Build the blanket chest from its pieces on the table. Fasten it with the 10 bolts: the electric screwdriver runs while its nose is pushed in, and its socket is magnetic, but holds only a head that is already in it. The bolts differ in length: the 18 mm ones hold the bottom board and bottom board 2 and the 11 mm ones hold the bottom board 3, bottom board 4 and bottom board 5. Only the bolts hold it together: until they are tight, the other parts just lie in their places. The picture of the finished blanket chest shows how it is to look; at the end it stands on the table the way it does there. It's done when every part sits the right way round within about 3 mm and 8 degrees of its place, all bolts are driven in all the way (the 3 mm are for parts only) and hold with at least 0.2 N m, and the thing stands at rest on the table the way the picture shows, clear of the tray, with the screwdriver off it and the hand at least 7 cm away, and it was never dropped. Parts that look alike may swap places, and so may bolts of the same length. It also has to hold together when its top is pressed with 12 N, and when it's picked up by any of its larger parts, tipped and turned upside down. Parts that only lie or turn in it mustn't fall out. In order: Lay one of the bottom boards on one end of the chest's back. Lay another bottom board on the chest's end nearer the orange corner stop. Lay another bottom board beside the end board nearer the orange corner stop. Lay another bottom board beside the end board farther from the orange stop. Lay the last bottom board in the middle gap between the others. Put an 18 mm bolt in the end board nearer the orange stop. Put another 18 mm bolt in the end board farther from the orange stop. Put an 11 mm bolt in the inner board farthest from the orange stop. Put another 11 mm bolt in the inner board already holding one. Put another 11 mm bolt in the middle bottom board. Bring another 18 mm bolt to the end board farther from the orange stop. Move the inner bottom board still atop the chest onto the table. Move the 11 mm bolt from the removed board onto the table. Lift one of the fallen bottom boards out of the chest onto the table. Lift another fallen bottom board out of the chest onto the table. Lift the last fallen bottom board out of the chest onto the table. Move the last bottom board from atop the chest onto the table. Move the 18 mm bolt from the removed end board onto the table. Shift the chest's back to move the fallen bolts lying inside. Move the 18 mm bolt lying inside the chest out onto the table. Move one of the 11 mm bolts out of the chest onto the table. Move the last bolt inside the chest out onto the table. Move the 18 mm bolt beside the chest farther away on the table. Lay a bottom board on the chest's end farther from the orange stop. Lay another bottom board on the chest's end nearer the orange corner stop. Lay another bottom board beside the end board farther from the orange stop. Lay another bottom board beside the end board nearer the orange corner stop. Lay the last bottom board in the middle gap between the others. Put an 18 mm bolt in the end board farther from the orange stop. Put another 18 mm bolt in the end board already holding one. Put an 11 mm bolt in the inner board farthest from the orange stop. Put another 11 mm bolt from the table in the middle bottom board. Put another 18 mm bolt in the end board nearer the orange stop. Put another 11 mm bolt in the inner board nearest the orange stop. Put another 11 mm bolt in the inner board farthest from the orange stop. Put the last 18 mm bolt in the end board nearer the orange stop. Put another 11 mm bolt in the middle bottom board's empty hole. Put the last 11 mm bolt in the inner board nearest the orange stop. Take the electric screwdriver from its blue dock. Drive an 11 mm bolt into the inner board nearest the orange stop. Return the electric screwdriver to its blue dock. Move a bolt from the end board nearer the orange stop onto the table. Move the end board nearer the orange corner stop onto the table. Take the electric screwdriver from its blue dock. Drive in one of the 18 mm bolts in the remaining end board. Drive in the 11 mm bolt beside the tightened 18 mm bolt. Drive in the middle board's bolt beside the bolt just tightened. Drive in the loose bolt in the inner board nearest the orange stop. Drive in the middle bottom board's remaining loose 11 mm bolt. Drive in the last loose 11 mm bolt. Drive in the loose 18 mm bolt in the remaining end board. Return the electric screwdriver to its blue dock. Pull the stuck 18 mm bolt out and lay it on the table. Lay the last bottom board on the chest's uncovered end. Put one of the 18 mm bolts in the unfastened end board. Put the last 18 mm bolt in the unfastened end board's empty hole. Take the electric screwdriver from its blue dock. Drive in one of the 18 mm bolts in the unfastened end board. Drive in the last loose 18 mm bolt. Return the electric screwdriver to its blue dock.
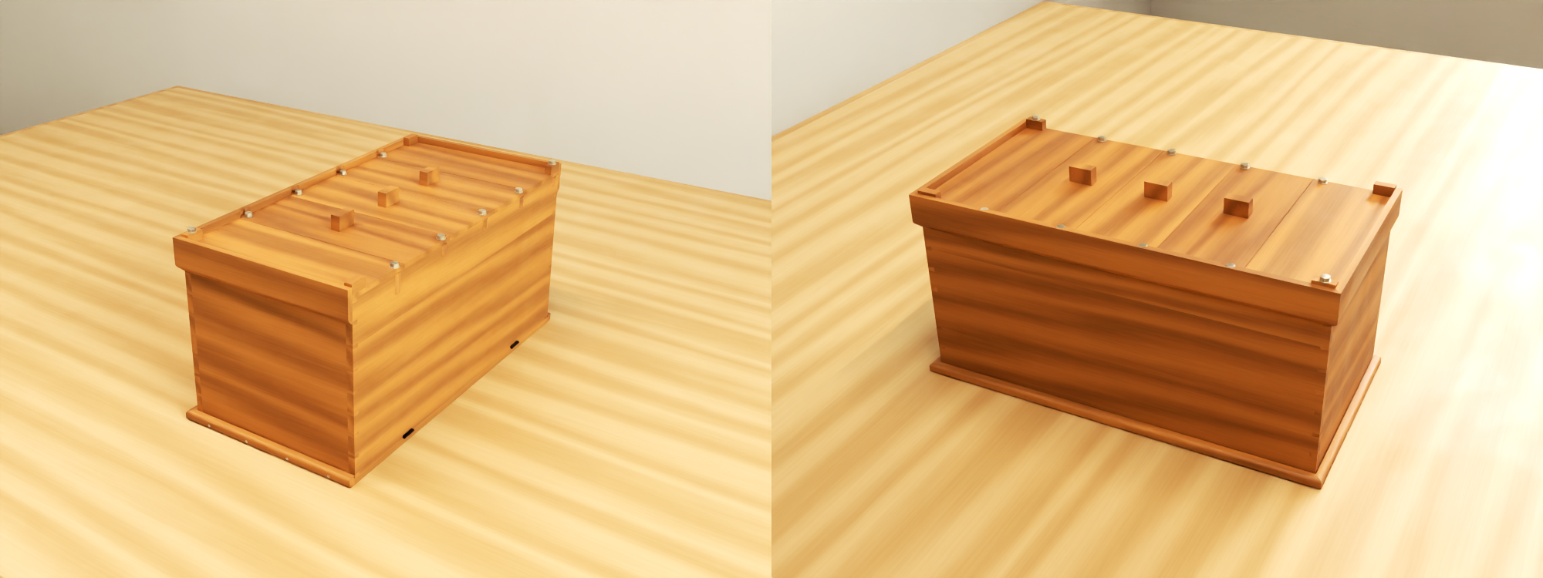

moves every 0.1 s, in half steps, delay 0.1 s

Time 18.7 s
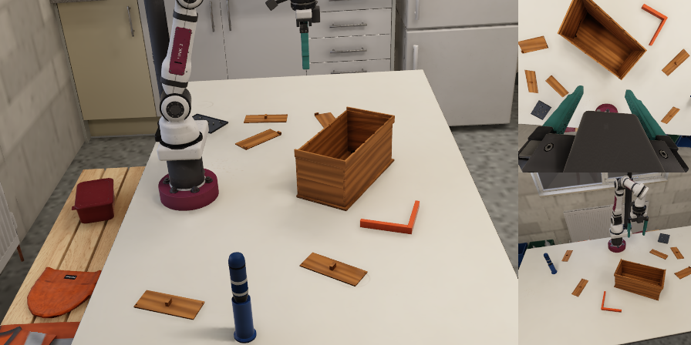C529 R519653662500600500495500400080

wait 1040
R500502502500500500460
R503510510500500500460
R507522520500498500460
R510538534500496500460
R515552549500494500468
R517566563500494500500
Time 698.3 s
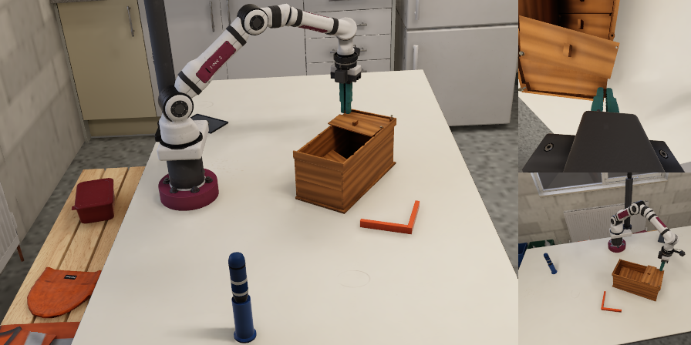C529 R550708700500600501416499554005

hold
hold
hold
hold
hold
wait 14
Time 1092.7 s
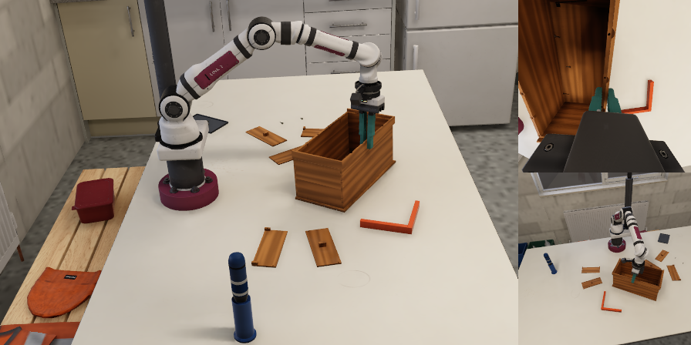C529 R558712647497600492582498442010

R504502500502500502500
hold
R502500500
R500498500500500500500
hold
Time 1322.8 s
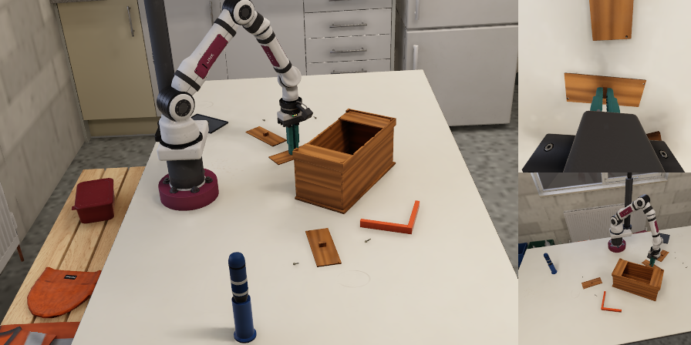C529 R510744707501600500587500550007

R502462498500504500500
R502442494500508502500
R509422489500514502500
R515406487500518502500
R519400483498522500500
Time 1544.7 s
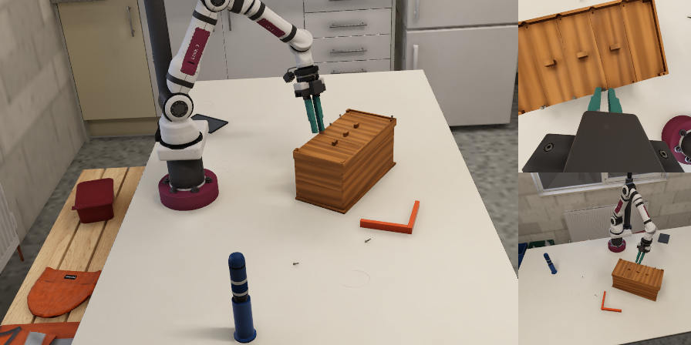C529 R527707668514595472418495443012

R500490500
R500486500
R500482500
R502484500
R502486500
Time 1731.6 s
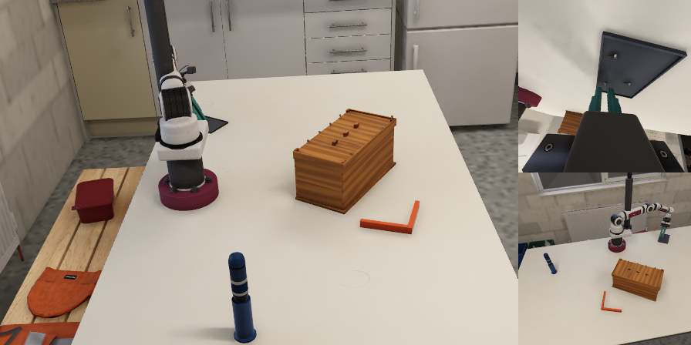C529 R434738766549576458553512584010

R506514496500498500500
R504512498
R502508500
R502506502
hold
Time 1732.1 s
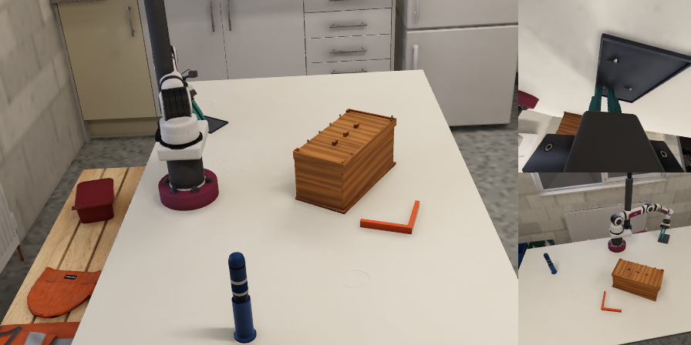C529 R435741765550576458552512584010

R500502500
R500500500500500500490
hold
R500500500
hold
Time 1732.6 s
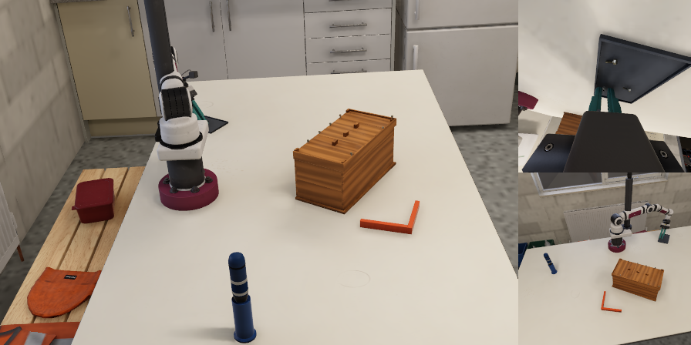C529 R436742765550576458552512584009

hold
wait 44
R500494498
R502488498502502502500
R514476493504510506500
R527466484509518510500
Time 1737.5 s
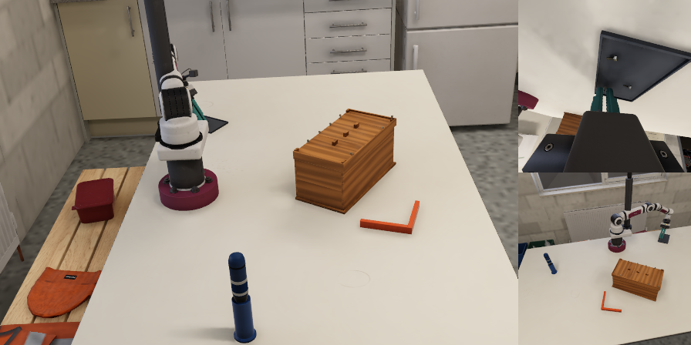C529 R436740765549577458553512584006

R545460476513526515500
R560458469517534519500
R572460460519538519500
R577460452521536517500
R579462448521534515500
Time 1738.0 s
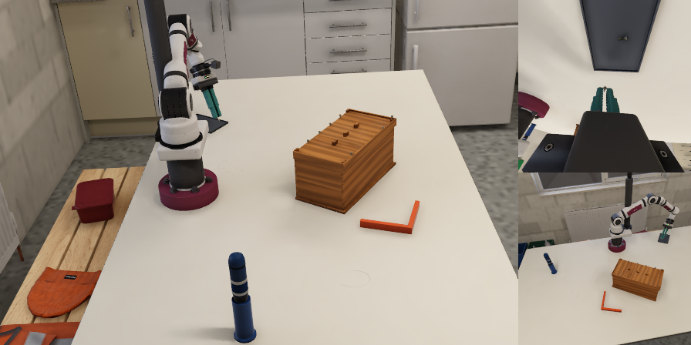C529 R450730757525589461572510568006

R581464446519534513500
R579466444517532511500
R579466440519530511500
R572464432519528509500
R568464426518528507500
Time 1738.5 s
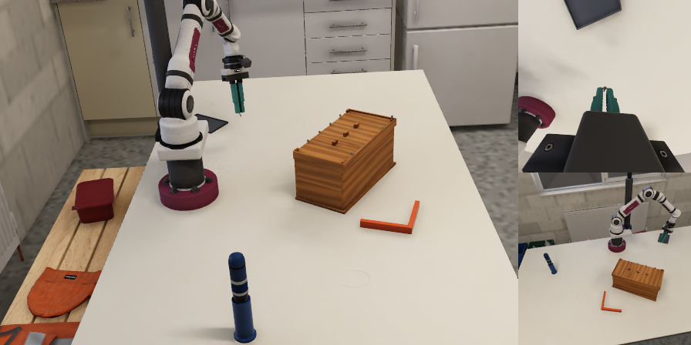C529 R471721742504597475588509547006

R566470424516528505500
R568474422516528505500
R566474420518526503500
R562474419518526501500
R555474415518526501500
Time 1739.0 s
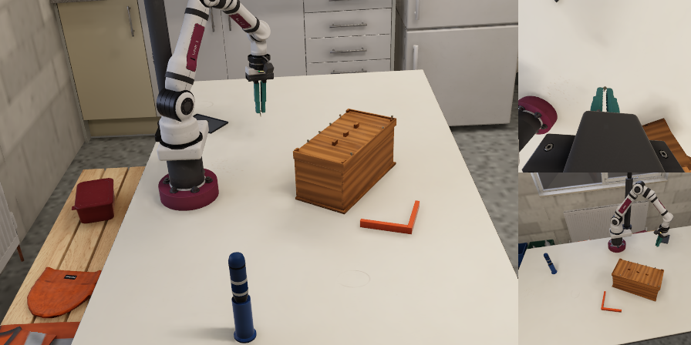C529 R487714722495600493597507525006

R553472409518526501500
R547472407518526501500
R543474406518528499500
R539476406518528499500
R537476406518528497500
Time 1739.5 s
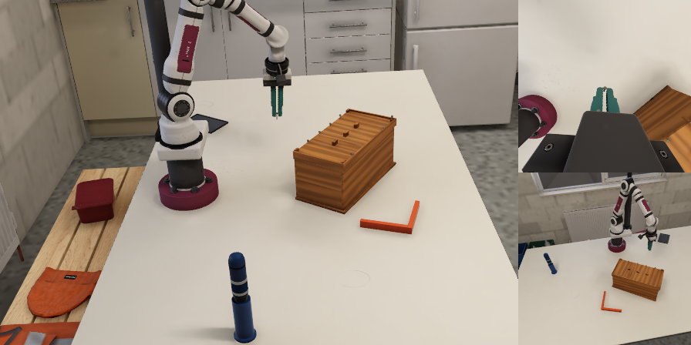C529 R500707699495599514600505502006

R533476400520530497500
R524478395520532495500
R520480395520532493500
R519480399522534491500
R515482399524538491500
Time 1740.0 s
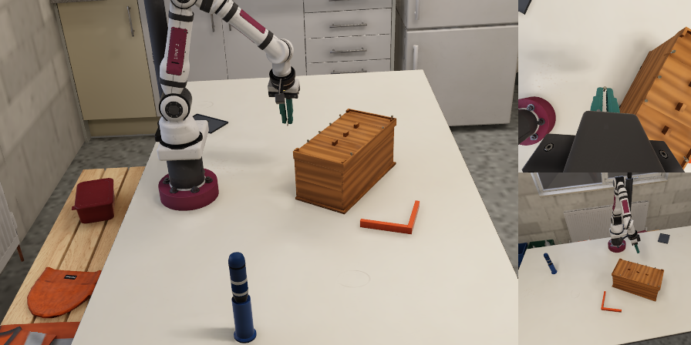C529 R507701672506594534597503475006

R508484397525540489500
R507488401525542485500
R505494408525544483500
R506502424521540483500
R505508444517534483500
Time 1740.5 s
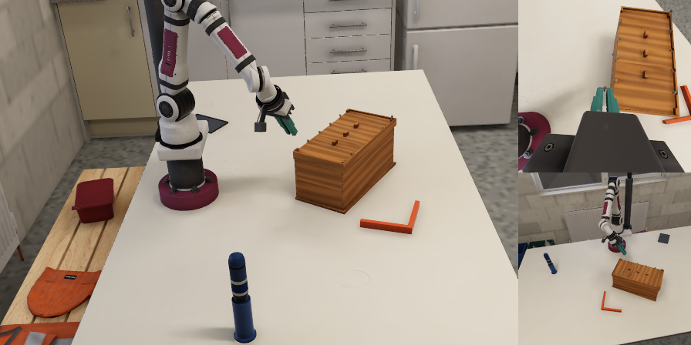C529 R508698648533580549581502442006

R504516464511524487500
R503520478508516494500
R501516490
R502510496
R502506498500500498500
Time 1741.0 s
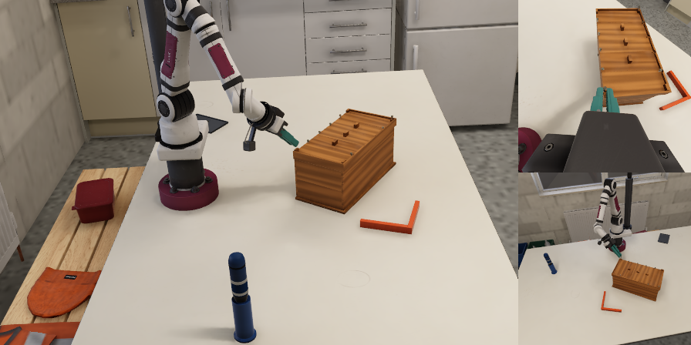C529 R509702641547573549571502430006

hold
R500500500500500500500
hold
hold
hold
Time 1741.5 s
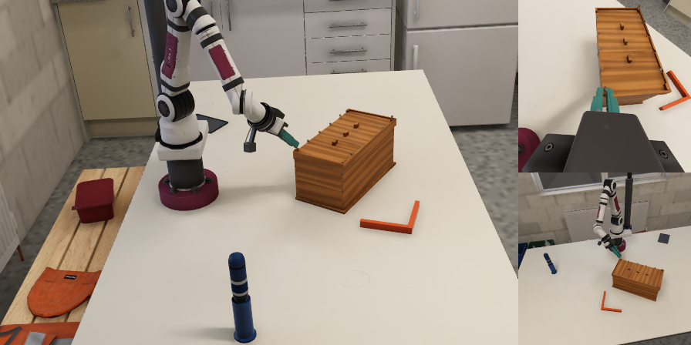C529 R509702641547573549571501430006

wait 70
R502502500498500498500
R502502502496500496500
R502504502494500496500
R502504502494500496500
R500506500
R498508498
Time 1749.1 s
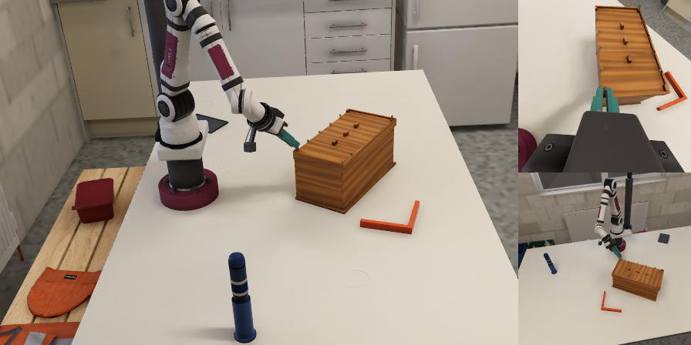C529 R510703641549574546571497430006

R500508500
hold
hold
hold
hold
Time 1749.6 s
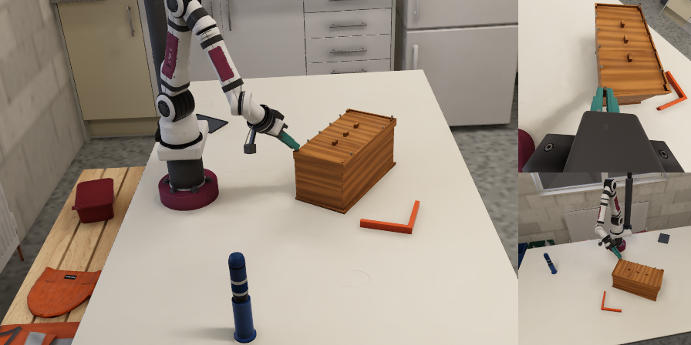C529 R510704641549574546571496430006

hold
hold
hold
hold
R500502500500500500508
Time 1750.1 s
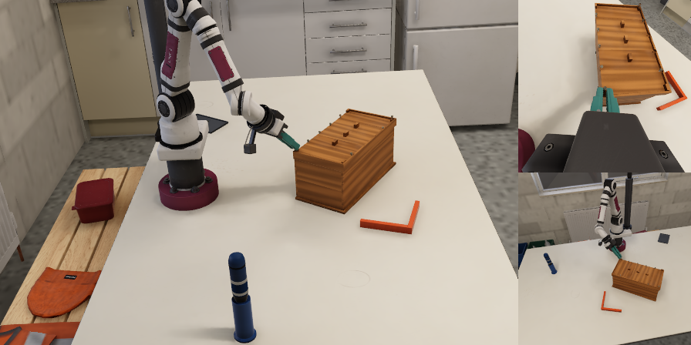C529 R510704641549574546571496430006

R500504500
R500504498
R500504498
R500502500500500500515
R500502500500500500506
